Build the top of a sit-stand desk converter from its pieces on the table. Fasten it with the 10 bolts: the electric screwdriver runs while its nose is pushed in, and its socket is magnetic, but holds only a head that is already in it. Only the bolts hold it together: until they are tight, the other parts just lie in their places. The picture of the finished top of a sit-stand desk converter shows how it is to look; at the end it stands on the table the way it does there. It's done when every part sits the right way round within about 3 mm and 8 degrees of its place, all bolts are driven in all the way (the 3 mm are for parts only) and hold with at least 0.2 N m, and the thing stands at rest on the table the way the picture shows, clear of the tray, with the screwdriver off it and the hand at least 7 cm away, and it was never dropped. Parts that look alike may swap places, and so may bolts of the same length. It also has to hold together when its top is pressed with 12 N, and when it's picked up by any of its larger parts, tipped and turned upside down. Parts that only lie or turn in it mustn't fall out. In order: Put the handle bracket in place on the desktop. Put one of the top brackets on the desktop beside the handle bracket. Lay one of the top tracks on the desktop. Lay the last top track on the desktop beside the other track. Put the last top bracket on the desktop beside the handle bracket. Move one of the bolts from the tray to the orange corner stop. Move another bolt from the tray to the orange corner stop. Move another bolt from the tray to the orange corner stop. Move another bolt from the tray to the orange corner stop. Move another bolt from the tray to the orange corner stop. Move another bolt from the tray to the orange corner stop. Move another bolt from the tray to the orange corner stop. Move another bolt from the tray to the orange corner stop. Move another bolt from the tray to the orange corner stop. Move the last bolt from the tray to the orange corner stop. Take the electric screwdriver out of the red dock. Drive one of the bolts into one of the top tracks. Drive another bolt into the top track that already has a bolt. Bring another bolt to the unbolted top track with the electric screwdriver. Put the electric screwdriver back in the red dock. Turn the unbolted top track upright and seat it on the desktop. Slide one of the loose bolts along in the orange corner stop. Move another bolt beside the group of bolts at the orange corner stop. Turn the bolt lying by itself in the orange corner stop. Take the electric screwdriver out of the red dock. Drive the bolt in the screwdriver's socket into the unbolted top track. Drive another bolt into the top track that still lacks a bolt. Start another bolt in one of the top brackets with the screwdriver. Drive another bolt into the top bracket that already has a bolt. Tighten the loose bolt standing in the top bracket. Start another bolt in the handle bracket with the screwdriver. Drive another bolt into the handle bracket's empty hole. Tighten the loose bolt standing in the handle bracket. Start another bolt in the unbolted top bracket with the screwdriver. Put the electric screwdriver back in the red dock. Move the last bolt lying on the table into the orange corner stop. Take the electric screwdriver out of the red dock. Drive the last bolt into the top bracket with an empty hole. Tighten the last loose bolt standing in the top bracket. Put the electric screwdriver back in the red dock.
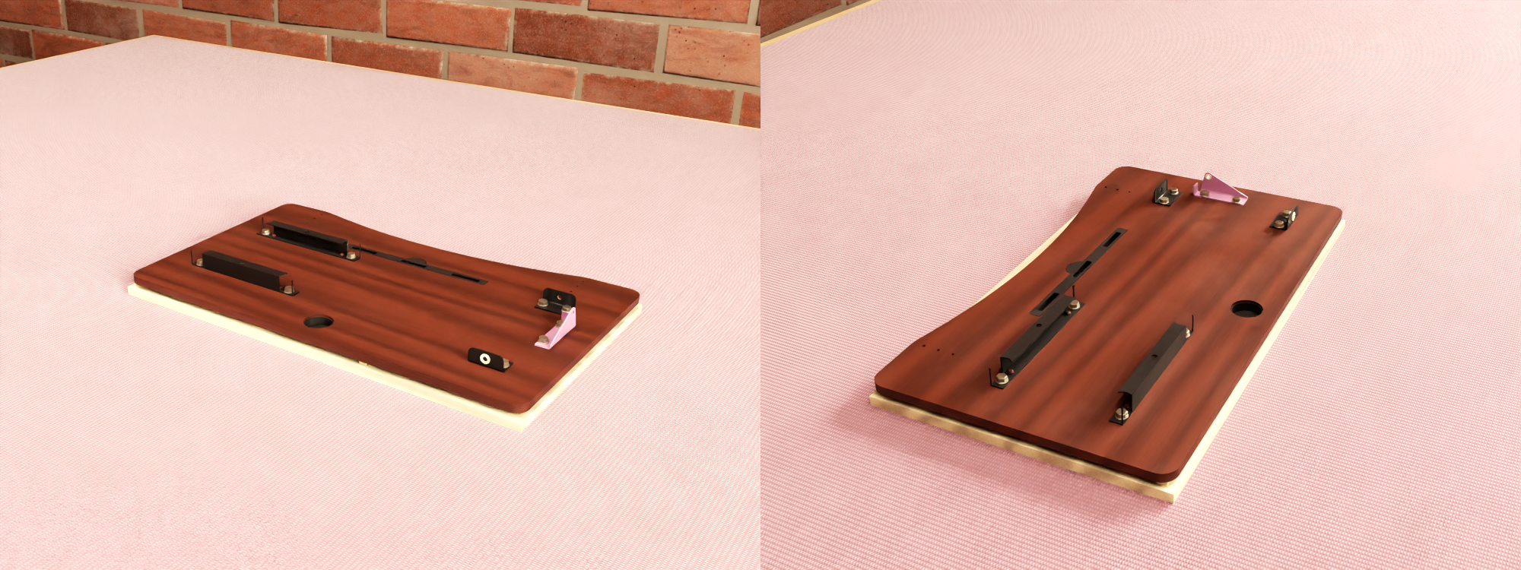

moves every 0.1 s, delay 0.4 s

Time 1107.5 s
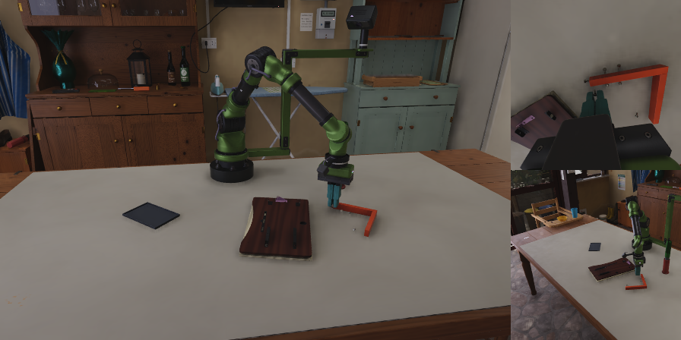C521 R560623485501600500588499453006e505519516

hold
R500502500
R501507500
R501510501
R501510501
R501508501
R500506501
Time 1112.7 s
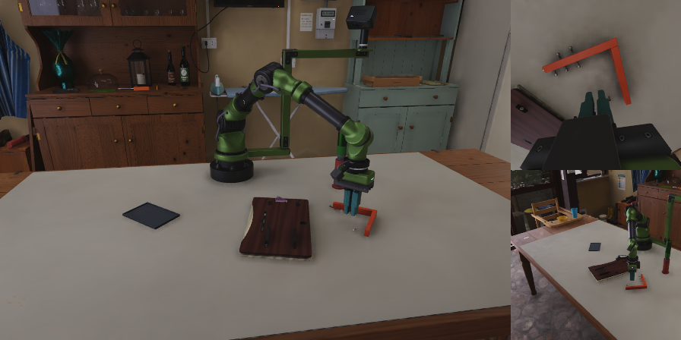C521 R569620465500600500579500438010e512531509

hold
hold
hold
hold
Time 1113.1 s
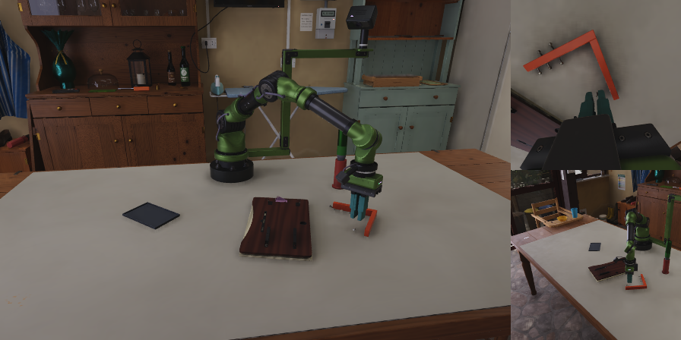C521 R571620460500600500576500435010e515536507

hold
hold
hold
hold
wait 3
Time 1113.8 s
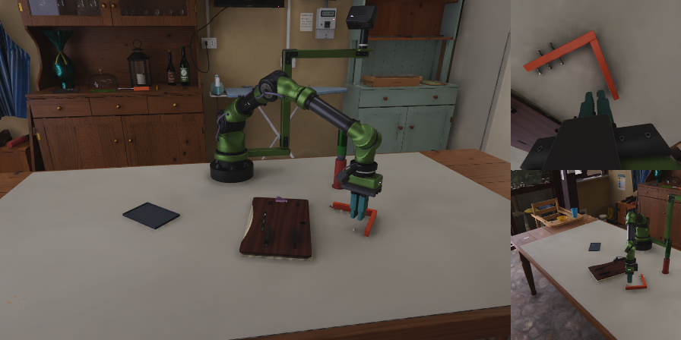C521 R571620460500600499576500435010e515536507

hold
hold
hold
hold
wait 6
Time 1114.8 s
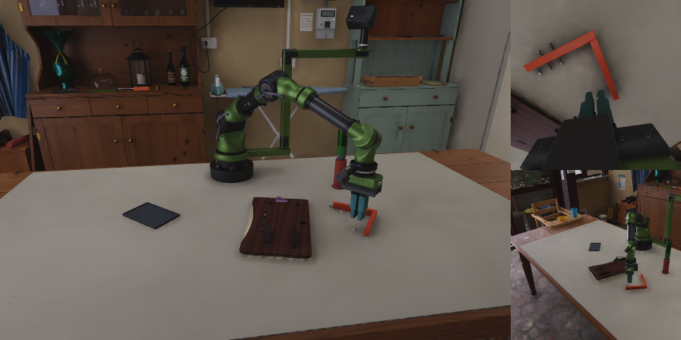C521 R571620460500600499576500435010e515536507

hold
hold
hold
hold
